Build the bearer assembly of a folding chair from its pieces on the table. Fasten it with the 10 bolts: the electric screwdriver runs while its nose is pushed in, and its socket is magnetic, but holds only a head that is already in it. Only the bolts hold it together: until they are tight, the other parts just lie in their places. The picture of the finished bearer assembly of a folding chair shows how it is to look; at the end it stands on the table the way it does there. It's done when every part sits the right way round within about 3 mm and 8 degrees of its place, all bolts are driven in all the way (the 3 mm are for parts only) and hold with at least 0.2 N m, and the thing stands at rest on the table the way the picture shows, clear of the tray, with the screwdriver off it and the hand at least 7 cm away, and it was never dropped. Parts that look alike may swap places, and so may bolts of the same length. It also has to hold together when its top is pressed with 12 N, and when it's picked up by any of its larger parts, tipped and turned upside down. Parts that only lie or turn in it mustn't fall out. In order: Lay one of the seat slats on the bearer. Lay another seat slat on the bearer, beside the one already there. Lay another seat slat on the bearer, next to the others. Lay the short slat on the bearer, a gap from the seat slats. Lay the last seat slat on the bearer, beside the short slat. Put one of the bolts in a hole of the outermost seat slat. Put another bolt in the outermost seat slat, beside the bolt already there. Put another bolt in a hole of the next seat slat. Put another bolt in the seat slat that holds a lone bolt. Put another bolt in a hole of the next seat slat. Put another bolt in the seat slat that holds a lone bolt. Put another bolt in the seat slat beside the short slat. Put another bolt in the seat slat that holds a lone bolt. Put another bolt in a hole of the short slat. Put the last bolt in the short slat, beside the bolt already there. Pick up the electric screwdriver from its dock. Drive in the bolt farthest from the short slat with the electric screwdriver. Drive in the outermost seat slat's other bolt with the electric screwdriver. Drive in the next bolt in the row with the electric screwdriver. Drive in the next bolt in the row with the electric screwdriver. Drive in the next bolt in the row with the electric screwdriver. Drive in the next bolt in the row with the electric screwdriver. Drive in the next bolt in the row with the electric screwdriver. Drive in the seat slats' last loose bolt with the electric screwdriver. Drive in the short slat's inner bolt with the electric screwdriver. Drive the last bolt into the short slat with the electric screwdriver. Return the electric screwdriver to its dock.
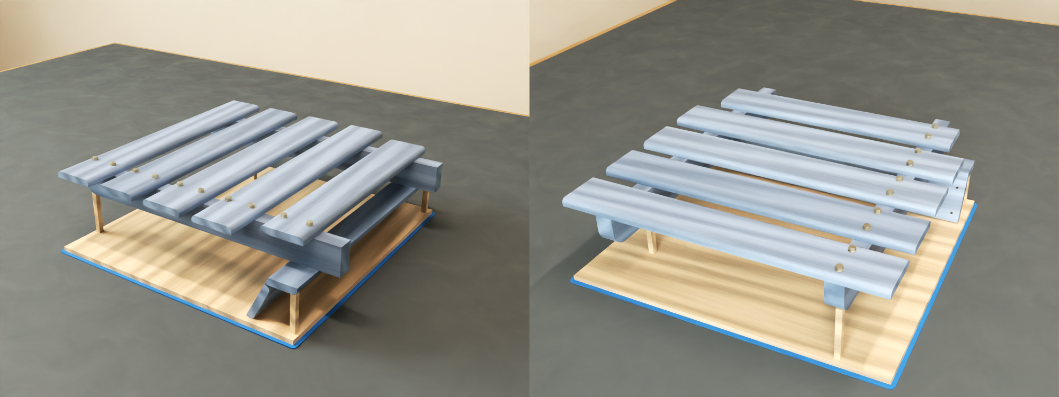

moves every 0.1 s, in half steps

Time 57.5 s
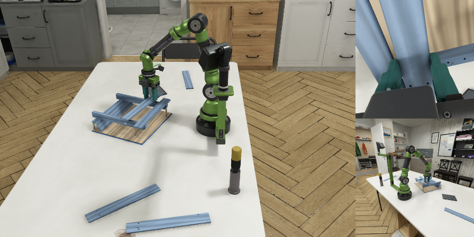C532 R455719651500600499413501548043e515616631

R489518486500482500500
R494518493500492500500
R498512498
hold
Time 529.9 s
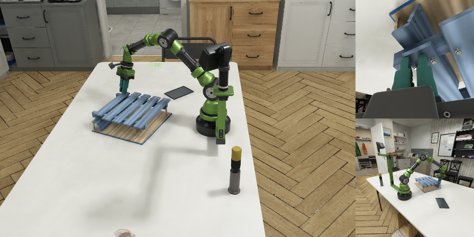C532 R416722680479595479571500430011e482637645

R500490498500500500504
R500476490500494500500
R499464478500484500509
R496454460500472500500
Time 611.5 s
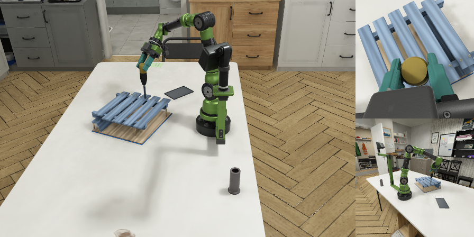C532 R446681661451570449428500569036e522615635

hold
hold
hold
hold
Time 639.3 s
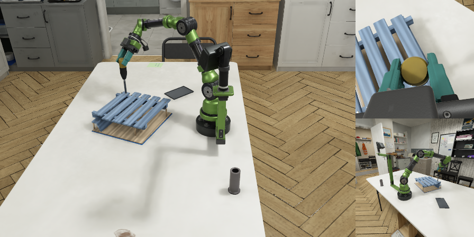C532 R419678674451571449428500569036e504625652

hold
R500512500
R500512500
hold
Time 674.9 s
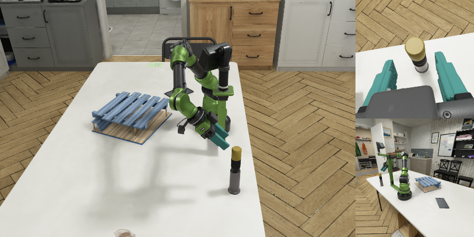C532 R535689512571571495494500400056e497631591

hold
hold
hold
hold
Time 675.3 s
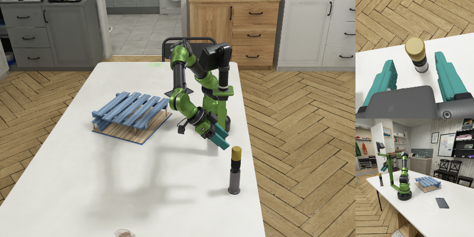C532 R535689512571571495494500400056e497631591

done
